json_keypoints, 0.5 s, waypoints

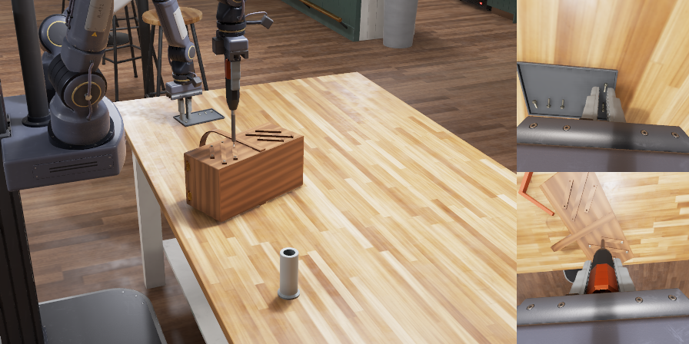R 426 -237 1092, 0 0 -100, 0 -100 0, 32. L 444 356 783, 0 1 -100, -98 -18 0, 11. Base. Camera -83 -1859 1673, 30 85 -44, 94 -34 -1
{"right": {"points": [425.9, -236.9, 1212.4, 425.8, -211.2, 1092.4, 425.6, -262.7, 1092.4]}, "left": {"points": [444.0, 355.0, 903.4, 429.1, 352.9, 783.3, 459.8, 358.6, 783.5]}, "base": [0.0, 0.0, 0.000]}

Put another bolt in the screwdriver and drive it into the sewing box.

{"right": {"points": [426.1, -236.4, 1212.1, 426.0, -226.1, 1092.1, 425.9, -246.7, 1092.1]}, "left": {"points": [444.0, 355.7, 894.7, 429.2, 353.7, 774.6, 459.9, 359.4, 774.8]}, "base": [0.0, -0.1, 0.000]}
